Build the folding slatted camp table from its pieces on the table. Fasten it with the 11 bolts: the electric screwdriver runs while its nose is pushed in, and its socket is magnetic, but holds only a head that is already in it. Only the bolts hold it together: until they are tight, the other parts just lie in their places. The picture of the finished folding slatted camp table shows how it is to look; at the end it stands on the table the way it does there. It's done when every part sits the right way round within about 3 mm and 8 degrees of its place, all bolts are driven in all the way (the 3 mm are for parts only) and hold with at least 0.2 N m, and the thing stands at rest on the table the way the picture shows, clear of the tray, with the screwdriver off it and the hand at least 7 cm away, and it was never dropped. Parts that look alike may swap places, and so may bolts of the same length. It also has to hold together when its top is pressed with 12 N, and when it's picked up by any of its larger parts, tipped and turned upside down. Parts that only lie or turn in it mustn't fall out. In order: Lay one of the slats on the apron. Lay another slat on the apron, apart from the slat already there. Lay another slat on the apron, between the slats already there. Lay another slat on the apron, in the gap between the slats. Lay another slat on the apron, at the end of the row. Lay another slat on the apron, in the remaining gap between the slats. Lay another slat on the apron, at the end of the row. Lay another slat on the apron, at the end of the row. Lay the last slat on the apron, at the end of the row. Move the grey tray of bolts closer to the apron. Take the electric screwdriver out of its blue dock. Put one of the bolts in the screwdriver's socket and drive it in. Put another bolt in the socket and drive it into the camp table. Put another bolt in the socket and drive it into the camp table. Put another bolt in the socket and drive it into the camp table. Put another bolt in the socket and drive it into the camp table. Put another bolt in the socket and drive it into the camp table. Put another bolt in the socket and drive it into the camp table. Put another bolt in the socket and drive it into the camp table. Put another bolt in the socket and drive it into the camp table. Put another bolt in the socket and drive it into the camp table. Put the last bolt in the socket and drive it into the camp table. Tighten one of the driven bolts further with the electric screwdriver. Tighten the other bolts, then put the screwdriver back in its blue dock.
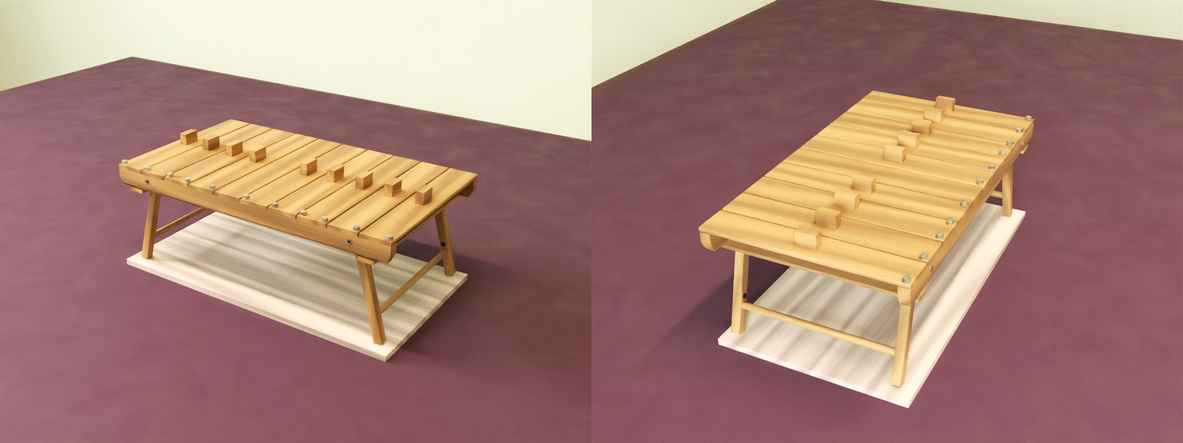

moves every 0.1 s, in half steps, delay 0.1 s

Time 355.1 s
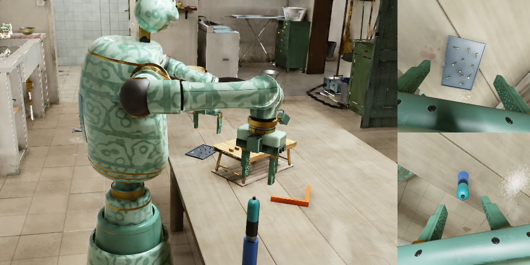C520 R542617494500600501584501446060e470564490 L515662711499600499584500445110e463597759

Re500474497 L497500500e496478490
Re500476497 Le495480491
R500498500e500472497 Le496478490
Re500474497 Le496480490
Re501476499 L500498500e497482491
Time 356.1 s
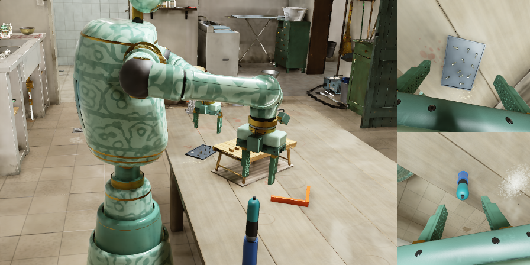C520 R542617494500600501584501446060e470553489 L515662711499600499584500445110e462587755

hold
hold
L499498501
hold
hold
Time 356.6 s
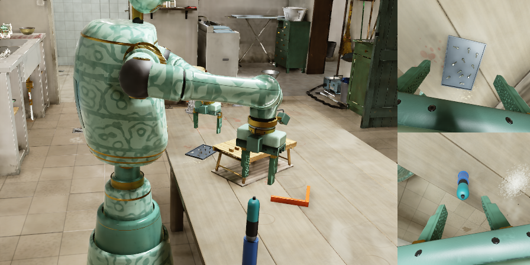C520 R542617494500600501584501446060e470553489 L515662711499600499584500445110e461587755

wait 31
R499502501500500500497
R496516501
R493534498500500500490
R493560496
R495580494500500500496
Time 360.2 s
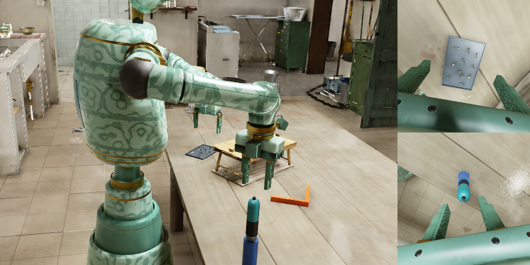C520 R541624493500600501584501446050e470553489 L515662711500600499584500445110e461587755

R496586496
R496582496
R500572497
R501558499
R501536501
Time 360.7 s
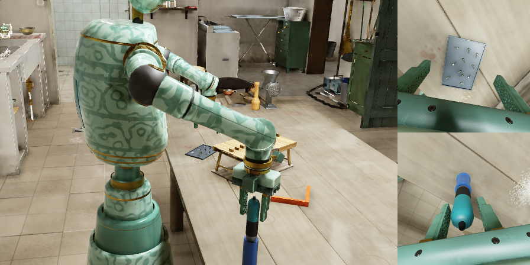C520 R541644493499600501584501446046e475557489 L515662711500600499584500445110e461587755

R499518501
hold
hold
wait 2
R500500500501500499460
R500500500500500500460
